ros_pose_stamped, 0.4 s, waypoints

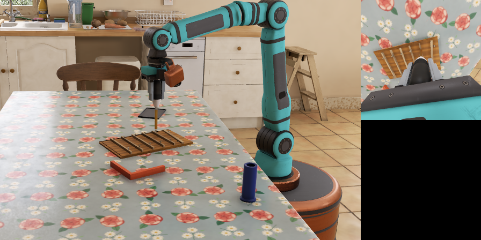R 684 -126 924, 0 0 -100, -99 14 0, 36. Base. Camera 1828 1266 1395, -64 -70 -30, -74 67 3
pose: {position: {x: 0.6844, y: -0.1262, z: 0.9240}, orientation: {x: -0.657, y: 0.754, z: 0.002, w: 0.001}}
gripper: {position: 0.0363}
base: {forward: 0.0000, left: 0.0000, turn_left: 0.000}

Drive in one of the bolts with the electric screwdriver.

pose: {position: {x: 0.6837, y: -0.1283, z: 0.9222}, orientation: {x: -0.657, y: 0.754, z: 0.001, w: -0.001}}
gripper: {position: 0.0263}
